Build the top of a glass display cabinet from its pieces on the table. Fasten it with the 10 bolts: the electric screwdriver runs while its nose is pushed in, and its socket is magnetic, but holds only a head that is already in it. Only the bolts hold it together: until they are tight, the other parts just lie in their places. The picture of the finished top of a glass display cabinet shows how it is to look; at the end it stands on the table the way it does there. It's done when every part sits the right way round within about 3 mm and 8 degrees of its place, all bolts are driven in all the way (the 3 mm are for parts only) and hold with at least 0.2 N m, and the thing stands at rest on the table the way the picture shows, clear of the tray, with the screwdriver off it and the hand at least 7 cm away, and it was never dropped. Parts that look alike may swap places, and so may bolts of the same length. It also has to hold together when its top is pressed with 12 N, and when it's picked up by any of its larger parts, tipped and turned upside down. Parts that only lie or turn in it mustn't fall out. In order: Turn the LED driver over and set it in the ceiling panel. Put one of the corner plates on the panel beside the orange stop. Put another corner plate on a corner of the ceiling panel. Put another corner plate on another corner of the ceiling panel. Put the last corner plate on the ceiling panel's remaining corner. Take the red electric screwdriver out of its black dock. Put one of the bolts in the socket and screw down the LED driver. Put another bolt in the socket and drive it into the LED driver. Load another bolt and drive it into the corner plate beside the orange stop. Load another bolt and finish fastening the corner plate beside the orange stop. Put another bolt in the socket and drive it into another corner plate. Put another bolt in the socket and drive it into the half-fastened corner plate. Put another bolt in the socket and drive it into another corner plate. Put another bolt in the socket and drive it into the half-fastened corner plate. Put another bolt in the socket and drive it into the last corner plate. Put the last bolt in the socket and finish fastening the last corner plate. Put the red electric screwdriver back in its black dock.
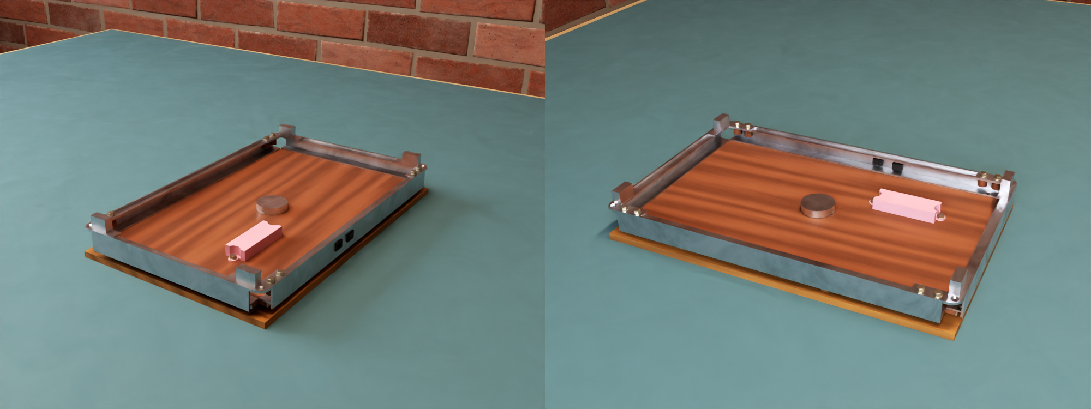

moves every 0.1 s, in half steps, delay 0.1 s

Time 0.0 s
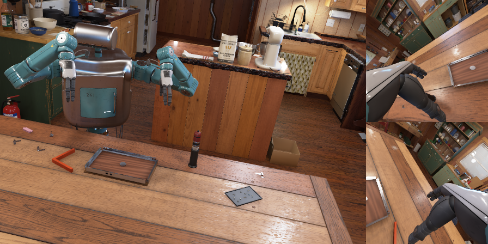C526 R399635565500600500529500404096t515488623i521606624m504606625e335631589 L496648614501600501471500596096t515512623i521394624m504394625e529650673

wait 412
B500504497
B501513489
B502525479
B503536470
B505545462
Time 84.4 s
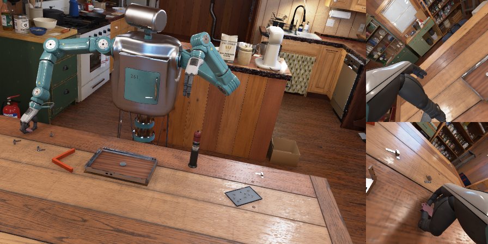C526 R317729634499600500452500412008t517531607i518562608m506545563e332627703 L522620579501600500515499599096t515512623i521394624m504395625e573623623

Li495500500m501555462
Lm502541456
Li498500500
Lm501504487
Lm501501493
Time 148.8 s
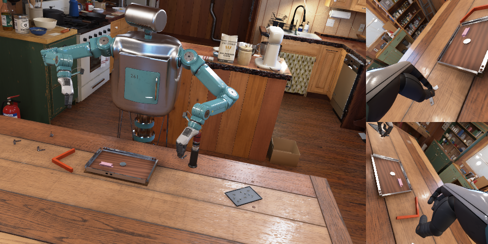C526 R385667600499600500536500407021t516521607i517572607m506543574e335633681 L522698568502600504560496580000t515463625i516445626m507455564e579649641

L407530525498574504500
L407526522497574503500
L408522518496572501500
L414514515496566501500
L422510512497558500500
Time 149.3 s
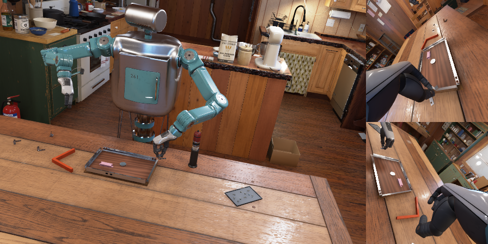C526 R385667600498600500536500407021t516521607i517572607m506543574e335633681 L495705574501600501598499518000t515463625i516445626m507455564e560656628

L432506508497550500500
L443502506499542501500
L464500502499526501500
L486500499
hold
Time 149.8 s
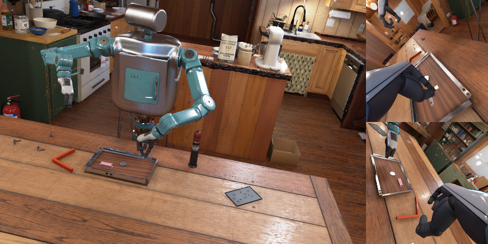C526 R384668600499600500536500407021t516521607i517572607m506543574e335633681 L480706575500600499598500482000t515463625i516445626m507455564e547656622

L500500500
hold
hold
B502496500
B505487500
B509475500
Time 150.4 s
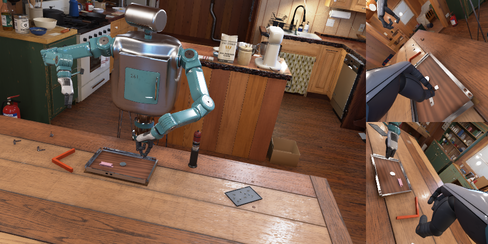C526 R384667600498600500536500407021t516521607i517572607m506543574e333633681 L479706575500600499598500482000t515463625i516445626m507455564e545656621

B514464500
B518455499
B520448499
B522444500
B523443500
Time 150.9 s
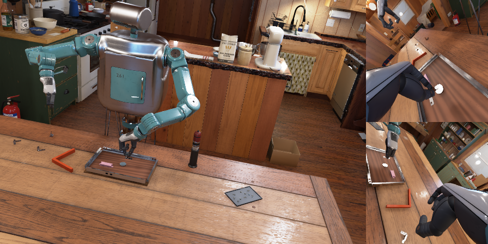C526 R359667594498600500535500406021t516521607i517572607m506543574e306633675 L454707569500600499598500482000t515463625i516445626m507455564e518656615

B522443500
B521446500
B519451500
Lt502493498 B516459499
B512469499
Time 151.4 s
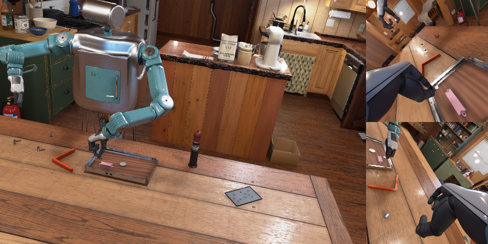C526 R329668588499600500535500406021t516521607i517572607m506543574e281633669 L425706563500600499598499482000t515463624i516445626m507455564e493656610

B508480500
Lt501493498 B504491500
hold
hold
hold
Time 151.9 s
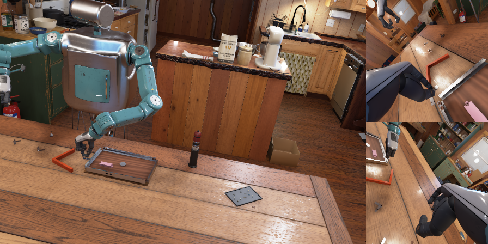C526 R319667586499600500535500406021t516521607i517572607m506543574e270633667 L415706561500600499598500482000t516463625i516445626m507455564e482656607

hold
hold
hold
hold
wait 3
Lt500493498
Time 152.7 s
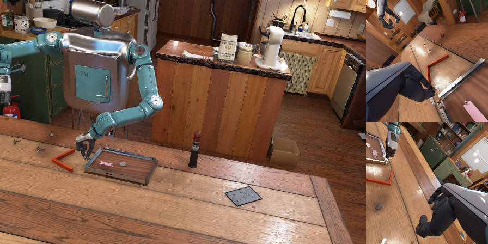C526 R319667586499600500535500406021t516521607i517572607m506543574e270633667 L415706561500600499598500482000t516463625i516445626m507455564e482656607

hold
hold
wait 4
L500498500
L501490499501500504500
L504490499501500507500
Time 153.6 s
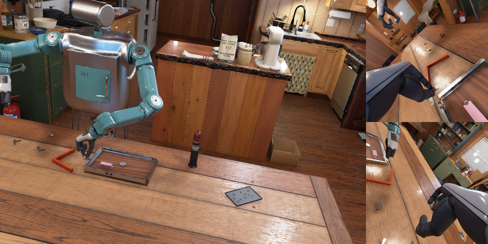C526 R319667586499600500535500406021t516521607i517572607m506543574e270633667 L415706561500600499598500482000t515463625i516445626m507455564e483656607

L504508499502500509500
L501530499502500509500
L500544500
L501542501500500503500
L501524501
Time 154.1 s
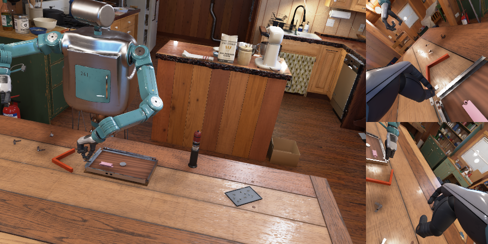C526 R319668586499600500535500406021t516521607i517572607m506543574e270633667 L415710560494600501598506482000t515463625i516445626m507455564e482659609

hold
hold
L500500500
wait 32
Li501508497
hold
hold
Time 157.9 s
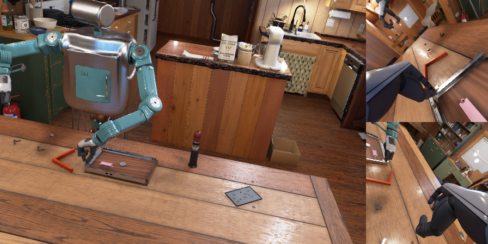C526 R319667586499600500535500406021t516521607i517572607m506543574e270633667 L416714561493600500598507482000t515463625i516445626m507455564e481660609

hold
hold
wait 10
L501502499500500503500
L504506496501496507500
L504510496502494509500
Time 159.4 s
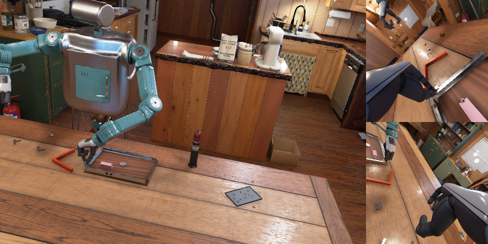C526 R319667586499600500535500406021t516521607i517572607m506543574e270633667 L416714560491600501598509483000t515463625i516445626m507455564e482660610

L504510499504496507500t501493498
L501508499
L500506500
hold
L500504500
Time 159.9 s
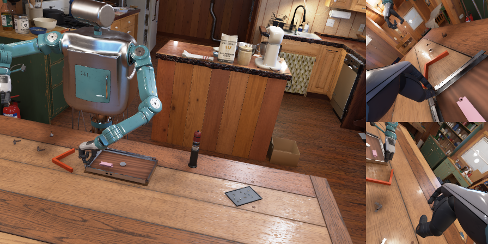C526 R319668586499600500535500406021t516521607i517572607m506543574e270633667 L416716560488599502598512485000t515463625i516445626m507455564e481661611

L500504500
L500504500
L500500500i501507498
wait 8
L500502497
L500504494
L500504494
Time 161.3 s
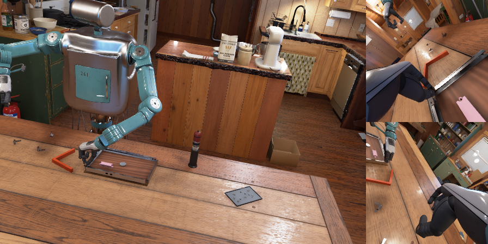C526 R319667586499600500535500406021t516521607i517572607m506543574e270633667 L416716560488599502598512485000t515463625i516445626m507455564e481661610

L500504494
L504504496
L506504497499500499500i501508497
L507504499499500496500
L507504499497498494500
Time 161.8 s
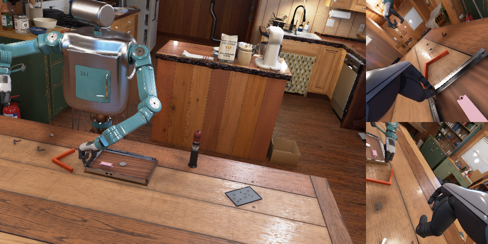C526 R319667586499600500535500406021t516521607i517572607m506543574e270633667 L416716559488599502598512484000t516463624i516445626m507455564e480661610

L507504499497498494500t500494498
L504502499499500496500
L504502499
L501502499
L500502500
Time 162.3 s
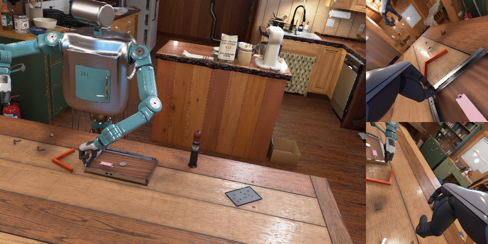C526 R319667586499600500535500406021t516521607i517572607m506543574e270633667 L417717559491600501598509485000t516462624i516444626m507455564e481661610

L497502500t500495499
L497502500
L499502501t500494498
L500502506
hold
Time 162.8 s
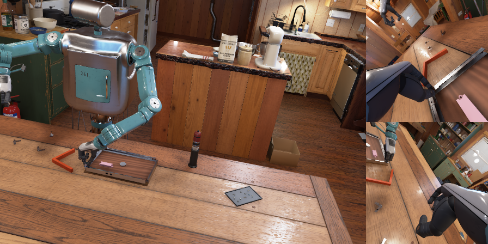C526 R319667586499600500535500406021t516521607i517572607m506543574e270633667 L416717560491600501598509485000t515463624i516445626m507455564e481661610

L501502504500500497500
L500500503500500494500
L499500499500500494500
hold
L499500499
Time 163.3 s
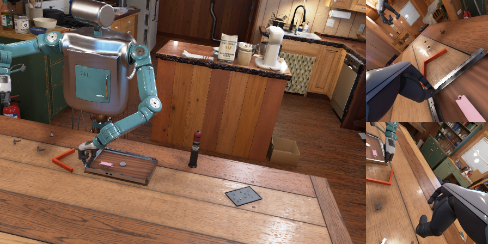C526 R319668586499600500535500406021t516521607i517572607m506543574e270633667 L417717560494600501599506485000t515463624i516445626m507455564e481661610

L499502499499500499500
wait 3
Lt500496499i501504499
Lt500499500i500501500
Lt500501500i500499500
Lt500502500i500499500
Lt500502500i500498500
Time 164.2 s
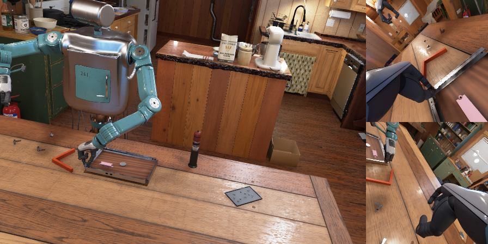C526 R319667586499600500535500406021t516521607i517572607m506543574e270633667 L416717560495600500599505485000t515465625i516444626m507455564e480660610

L500500500t500503500i499497500
Lt500507500i499491499m500501503
Lt500508500i499490499m500501505
Lm500500504
Lm500499504
Lm500499503
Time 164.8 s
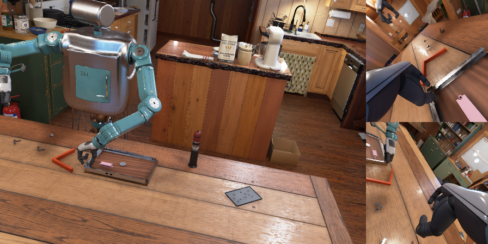C526 R319667586499600500535500406021t516521607i517572607m506543574e270633667 L416717560495600500599505485014t515473624i515433625m507456569e480660610

hold
Lm500500502
hold
Lm499500502
hold
Lm500500501
Lm500501501
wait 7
L499490496
L499476490
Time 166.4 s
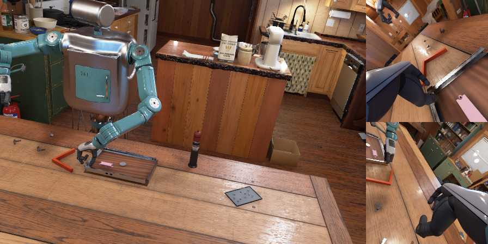C526 R319667586499600500535500406021t516521607i517572607m506543574e270633667 L416717560495600500599505485015t515474624i515432625m506457574e480660610

L495468477
L495470464500500497500
L492474453499500496500
L491478449499500496500
L490482447499500496500
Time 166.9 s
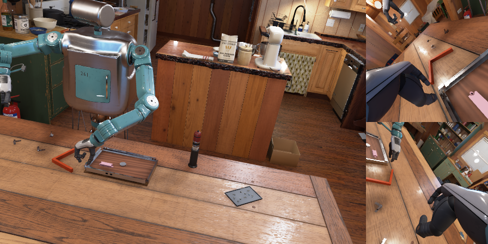C526 R319667586499600500535500406021t516521607i517572607m506543574e270633667 L415710552497600500599503485015t515474625i515432625m506457574e476656605

L490484447499500496500
L491484454499500496500
L493486463499500496500
L498492477
hold
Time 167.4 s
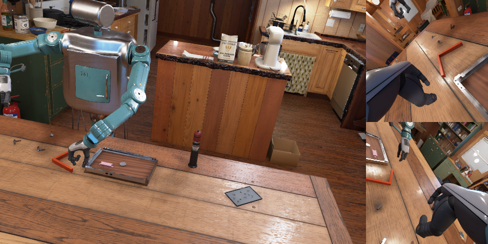C526 R319667586498600500535500406021t516521607i517572607m506543574e270633667 L413706539500600500599500485015t515474625i515432625m506457574e458644596

L500500497
hold
hold
hold
hold
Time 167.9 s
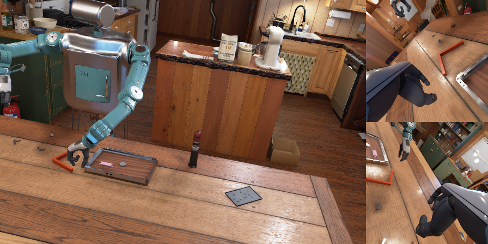C526 R319667586499600500535500406021t516521607i517572607m506543574e270633667 L413706539501600499599499485015t515474625i515432625m506457574e458643596

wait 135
Rt500499502i499502504
Rt501492511i498511513
Rt501480517i498524517
Rt500472514i500525512
Rt499475506i501519503
Rt498486500i501509499
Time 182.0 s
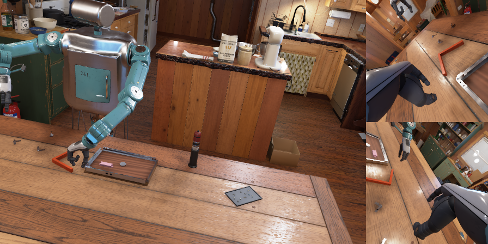C526 R319667586499600500535500406059t517497625i515600625m506543574e270633667 L413706539501600499599499485015t515474625i515432625m506457574e458643596

Rt498494499
Rt499498499
hold
hold
hold
hold
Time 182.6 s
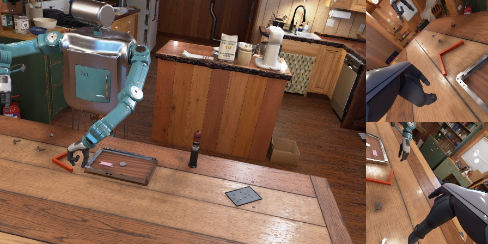C526 R319667586499600500535500406072t515488623i515605624m506543574e270633667 L413706539501600499599499485015t515474625i515432625m506457574e458643596

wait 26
R500504500500496500500t500505502i500492502 L501496501
R498520504500478500500t500511502i500487502 L507478505500494500500
R497540508500456500500t500514501i500484501 L515458511500486500500
R495556512500440500500t500511500i500489500 L529446520500476500500
R492564515500432500500i500490500 L540444529501466501500
R492570518500424500500i500489500 L550444538501456501500e618512539
